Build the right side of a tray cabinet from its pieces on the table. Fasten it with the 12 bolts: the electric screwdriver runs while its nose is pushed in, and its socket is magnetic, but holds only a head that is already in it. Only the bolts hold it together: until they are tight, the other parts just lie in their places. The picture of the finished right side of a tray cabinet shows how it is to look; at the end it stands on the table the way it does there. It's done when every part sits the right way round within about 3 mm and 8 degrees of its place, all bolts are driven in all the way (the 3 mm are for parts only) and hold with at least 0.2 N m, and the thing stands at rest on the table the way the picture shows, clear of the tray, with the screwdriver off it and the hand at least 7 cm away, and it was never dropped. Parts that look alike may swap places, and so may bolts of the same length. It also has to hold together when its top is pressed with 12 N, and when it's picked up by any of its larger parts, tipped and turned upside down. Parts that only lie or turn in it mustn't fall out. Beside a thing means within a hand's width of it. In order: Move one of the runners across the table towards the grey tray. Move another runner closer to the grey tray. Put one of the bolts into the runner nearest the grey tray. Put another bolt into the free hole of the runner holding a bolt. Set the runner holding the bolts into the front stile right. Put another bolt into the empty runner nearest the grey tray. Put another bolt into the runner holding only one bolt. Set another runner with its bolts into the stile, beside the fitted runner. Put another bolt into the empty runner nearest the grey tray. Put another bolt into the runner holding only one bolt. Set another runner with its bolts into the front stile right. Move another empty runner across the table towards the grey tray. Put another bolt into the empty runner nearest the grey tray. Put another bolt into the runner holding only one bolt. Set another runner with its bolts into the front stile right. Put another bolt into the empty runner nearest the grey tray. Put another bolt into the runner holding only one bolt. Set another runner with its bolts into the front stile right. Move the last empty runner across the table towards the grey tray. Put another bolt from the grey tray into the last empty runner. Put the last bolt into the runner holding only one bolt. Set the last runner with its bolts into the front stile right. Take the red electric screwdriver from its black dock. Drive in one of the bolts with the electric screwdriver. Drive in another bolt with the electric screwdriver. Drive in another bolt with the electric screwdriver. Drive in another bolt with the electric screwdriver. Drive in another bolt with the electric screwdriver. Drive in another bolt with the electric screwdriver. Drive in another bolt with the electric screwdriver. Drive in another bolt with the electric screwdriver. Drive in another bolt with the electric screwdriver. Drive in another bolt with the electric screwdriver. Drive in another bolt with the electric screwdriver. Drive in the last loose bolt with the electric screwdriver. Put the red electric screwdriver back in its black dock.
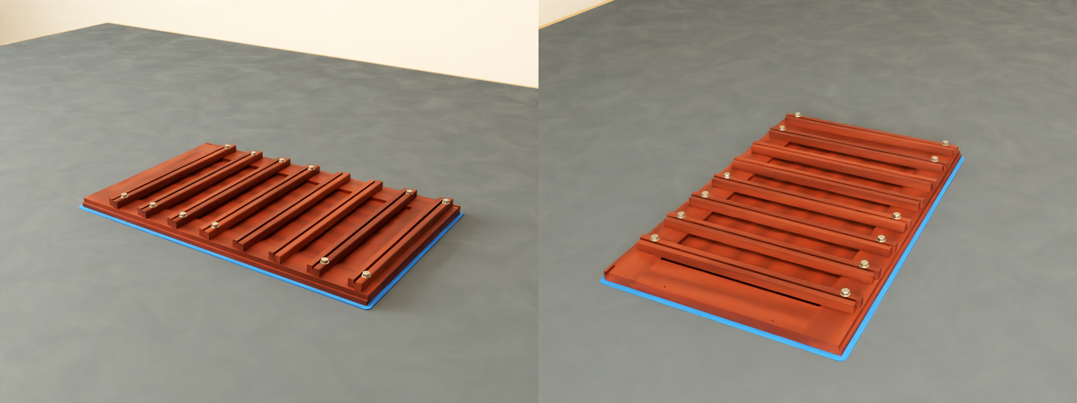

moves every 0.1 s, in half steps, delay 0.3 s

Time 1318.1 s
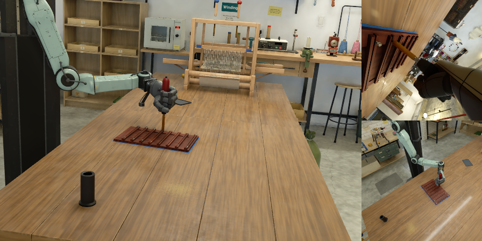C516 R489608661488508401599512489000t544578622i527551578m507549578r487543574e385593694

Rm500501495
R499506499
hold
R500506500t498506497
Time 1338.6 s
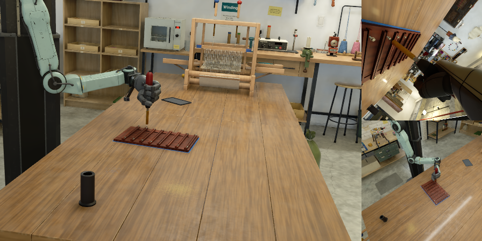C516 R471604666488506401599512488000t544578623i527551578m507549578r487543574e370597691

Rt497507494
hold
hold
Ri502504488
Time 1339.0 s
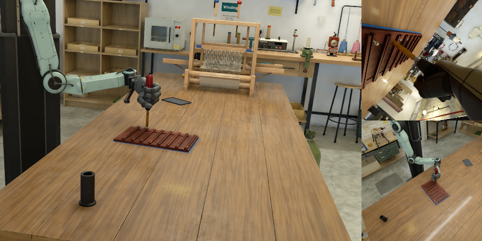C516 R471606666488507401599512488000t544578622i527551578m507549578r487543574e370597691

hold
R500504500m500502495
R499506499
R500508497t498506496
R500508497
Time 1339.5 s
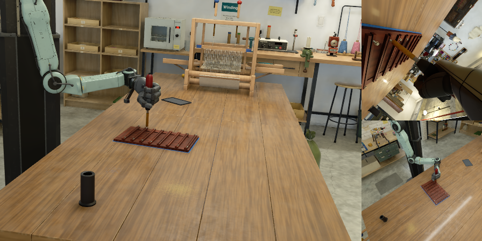C516 R471606666488507401599512488000t544578621i527551578m507549578r487543574e370597691

R500508497
R499508499
R500508500i501504488r500507489
hold
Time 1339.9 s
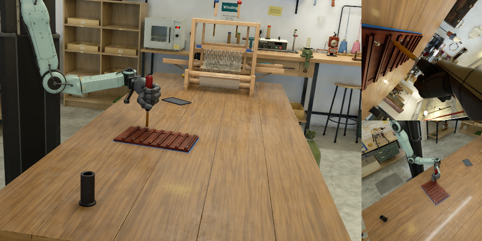C516 R471607666488508401599512489000t544578622i527551578m507549578r487543574e370597691

R500506500
hold
hold
hold
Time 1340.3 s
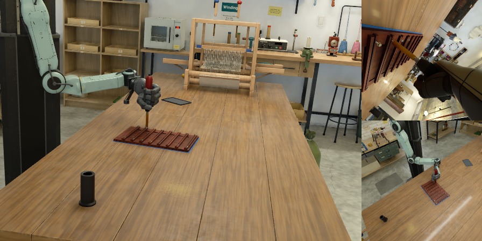C516 R471608666488508401599512489000t544578622i527551578m507549578r487543574e370597691

Rm499501494
hold
hold
hold
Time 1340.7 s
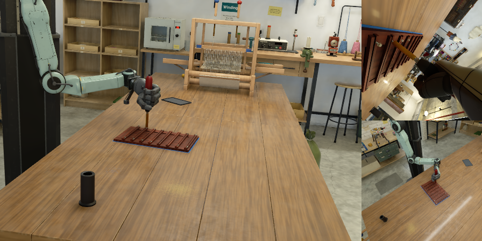C516 R471608666488508401599512489000t544578622i527551578m507549578r487543574e370597691

Rt497506497m500501494
R500506500
hold
hold
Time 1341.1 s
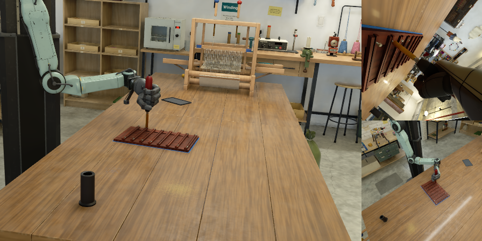C516 R471608666488508401599512489000t544578622i527551578m506549578r487543574e370597691

hold
Rt498507495m501501494
hold
R500506500
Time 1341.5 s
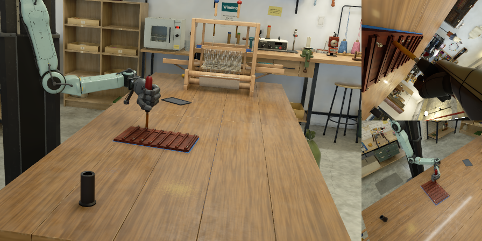C516 R471608666488509401599512489000t544577623i527551578m507549578r487543574e370597691

hold
hold
Rt497507495r499507489
hold
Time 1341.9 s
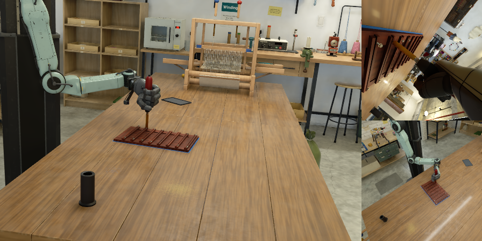C516 R471609665488509401599512489000t544578622i527551578m507549578r487543574e370597691

hold
Rt497507494
hold
hold
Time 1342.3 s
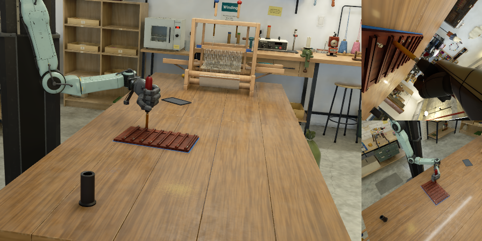C516 R471609665488509401599512489000t544578622i527551578m507549578r487543574e370597691

R500506500m500502495
hold
Rt498506496
hold
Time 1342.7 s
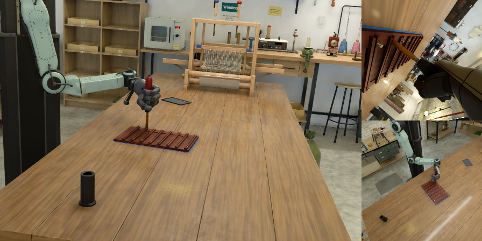C516 R471609665488509401599512489000t544578621i527551578m507549578r487543574e370597691

hold
hold
R500506500
hold
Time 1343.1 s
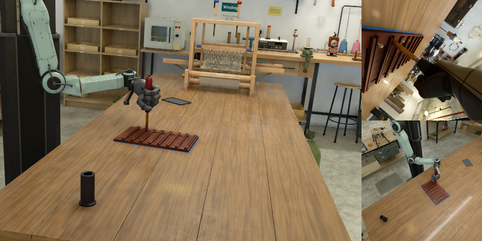C516 R471609665488509401599512489000t544578621i527551578m507549578r487543574e370597691

hold
Rt498506497
Rm500501494
hold
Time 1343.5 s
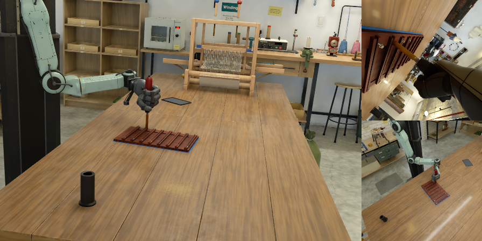C516 R471609665488509401599512489000t544578621i527551578m507549578r487543574e370597691

Ri500504487
R500506500r500507489
Rt497507495
hold
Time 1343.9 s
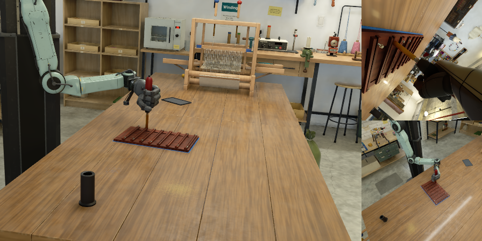C516 R471609665488509401599512489000t544578623i527551578m507549578r487543574e370597691

hold
Ri501503487
hold
hold
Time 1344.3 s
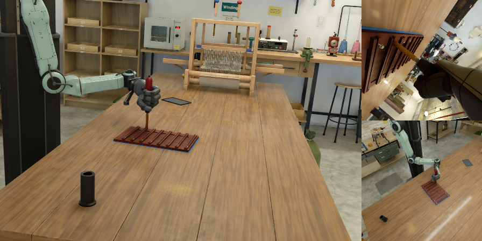C516 R471609665488509401599512489000t544578622i527551578m507549578r487543574e370597691

hold
hold
Rt498507494i502504487
hold
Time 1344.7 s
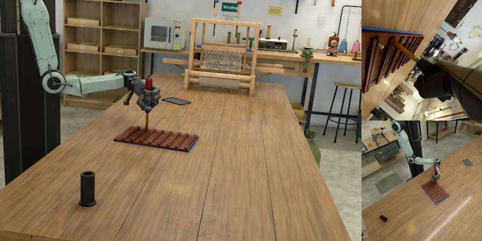C516 R471609665488509401599512489000t544578622i527551578m507549578r487543574e370597691

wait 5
Rt498506496
hold
Ri501504488
hold
hold
hold
hold
Rr499507489
Rt497506497
hold
hold
hold
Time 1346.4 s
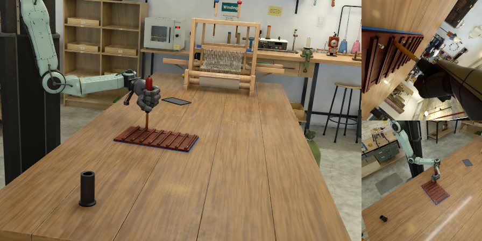C516 R471609665488509401599512489000t544578623i527551578m507549578r487543574e370597691

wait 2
Rt498507495
R501504501
R500500503
R497494506496500498500
R481494509492500486500r500507489
R466496513488500470500
R457498516487500463500
R457502516487502463500t497507494
R459506515487502463500
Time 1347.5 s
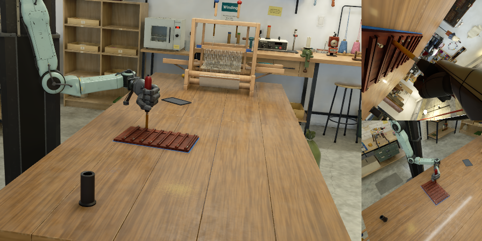C516 R470608666488507401599507488000t544578622i527551578m507549578r487543574e368597690

R461508515490500466500
R476502509493500479500
R491494503
R500490500
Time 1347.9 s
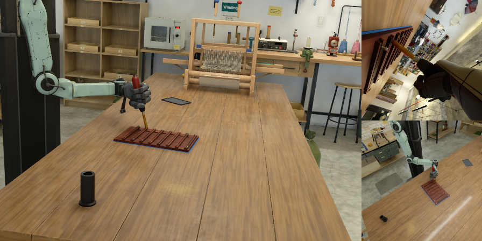C516 R460608669489501401597478489000t544578621i527551578m507549578r487543574e362598688

R501488499t497506496
R501486499503502503500
R501484499504502507500
R504484499507500516500
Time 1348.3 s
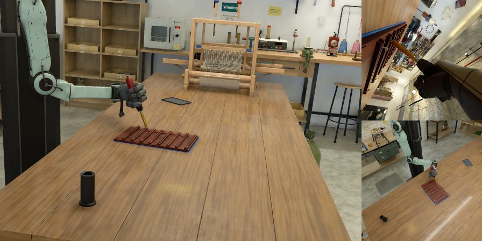C516 R457607670489498401595469490000t544578621i527551578m507549578r487543574e361598688

R509486497511498523500i500504487
R511488495512500527500r499507489
R513492493512500530500t498506497
R514496495512500530500
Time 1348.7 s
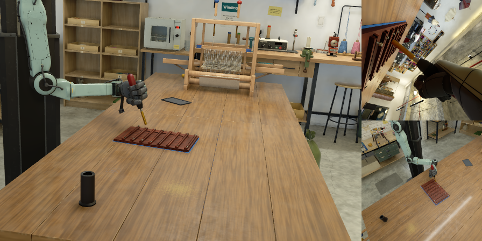C516 R458605670488499401596475489000t544578621i527551578m507549578r487543574e360598688

R511498495512500530500
R510498496511498523500i501503487
R506498497508498514500
Rt498507495
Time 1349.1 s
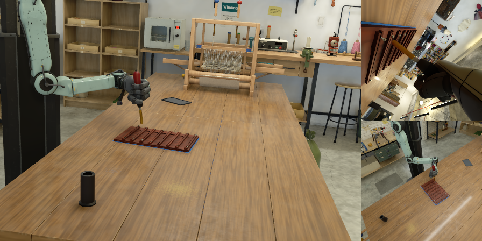C516 R461604669488504401599499488000t544578622i527551578m507549578r487543574e362598688

hold
R500500500m500501495
hold
hold
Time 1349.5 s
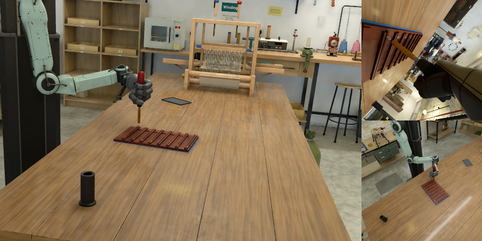C516 R462604668488507401599512489000t544578622i527551578m507549578r487543574e363598689

R500498500
hold
hold
Rt498507494i501504487
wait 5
R500502500
R500510500t498507496
R500518500i502503488
R500516500r500507489
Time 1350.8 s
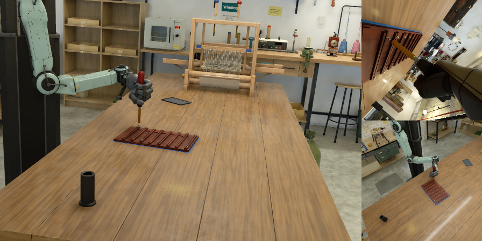C516 R462604668488507401599512489000t544578621i527551578m507549578r487543574e363598689

hold
hold
hold
Rt497507495
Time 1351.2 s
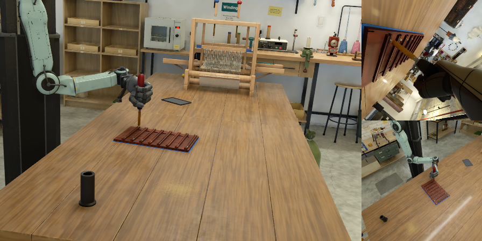C516 R462607668488508401599511489000t544578622i528551578m507549578r487543574e363598689

R500502500
Ri501504487m500502495
R499506499
R500508497
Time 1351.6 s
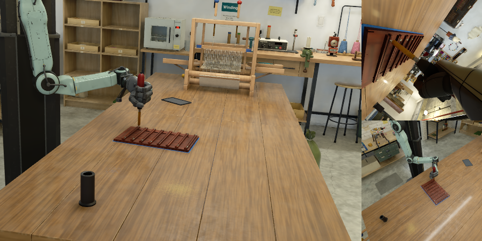C516 R462607668488508401599512489000t544578622i528551578m507549578r487543574e363598689

R500508497
R499508499
R499510499
R500510500r499507489
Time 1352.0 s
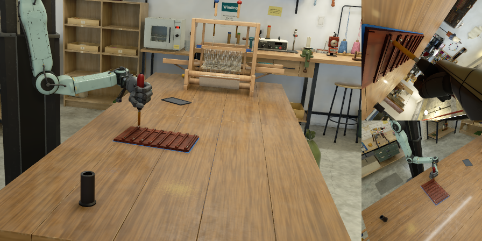C516 R462607668488508401599511489000t544578622i527551578m507549578r487543574e363598688

hold
hold
hold
Ri501504488m501501494
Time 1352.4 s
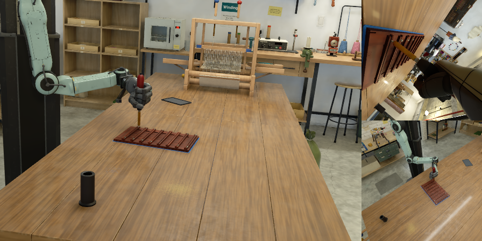C516 R462608668488509401599511489000t544578622i527551578m507549578r487543574e363598688

hold
R500506500
hold
hold
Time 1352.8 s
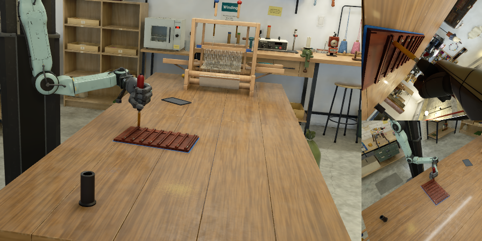C516 R462608668488509401599512489000t544578622i527551578m507549578r487543574e363598688

hold
hold
Rm500502494
hold
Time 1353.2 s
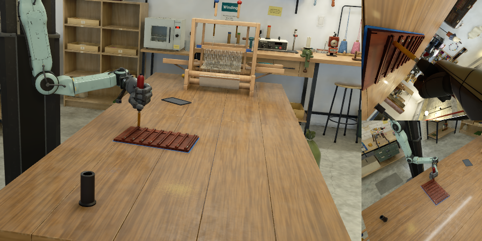C516 R462608668488509401599512489000t544578622i527551578m507549578r487543574e363598688

R500506500
hold
hold
hold
